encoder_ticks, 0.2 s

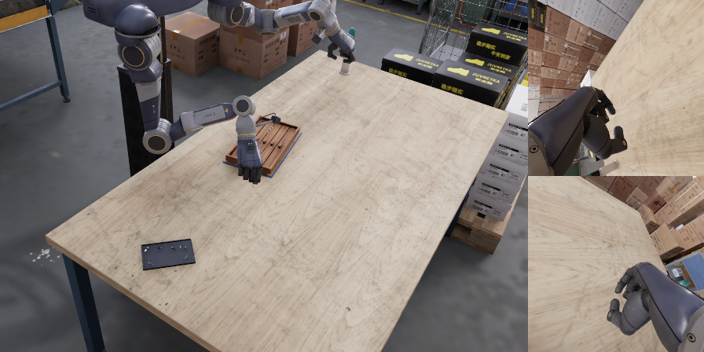R joints -24 11 -10 100 -34 -100 65, 432 -107 87, -4 -3 -100, 76 -65 -1, 4, tips 17 33 106, 18 60 108, 7 44 74, -10 40 66, -21 39 60. L joints 85 67 -67 106 40 -94 9, 416 497 278, -19 37 -91, -97 -24 11, 13, tips 18 -27 106, 17 -67 107, 7 -43 74, -10 -40 66, -21 -39 59. Torso joints 609. Base. Camera 1098 -1188 1115, -39 68 -62, 84 54 7
1772,2178,1936,3181,1659,907,2782,4,17,33,106,18,60,108,7,44,74,-10,40,66,-21,39,60,3010,2810,1283,3259,2508,977,2147,13,18,-27,106,17,-67,107,7,-43,74,-10,-40,66,-21,-39,59,609,0,0,2048

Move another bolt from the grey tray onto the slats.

1826,2153,1977,3201,1660,925,2767,3,17,34,107,18,60,108,7,44,74,-10,40,66,-21,39,59,3010,2810,1283,3259,2508,977,2147,13,18,-27,107,17,-67,107,7,-43,75,-10,-40,65,-21,-39,59,609,0,0,2048
